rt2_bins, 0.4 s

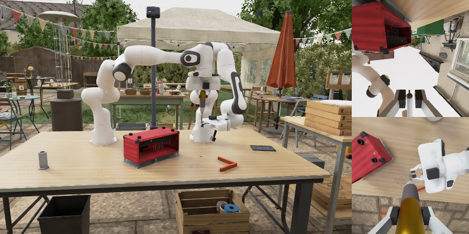R 408 262 1133, -3 0 -100, -11 99 0, 34. L 401 278 954, 35 -94 -5, 94 35 0, 14. Camera 1767 -82 1281, -97 14 -19, 13 99 2

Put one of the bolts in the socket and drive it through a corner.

0 130 91 149 128 128 128 179 121 174 121 142 131 128 190
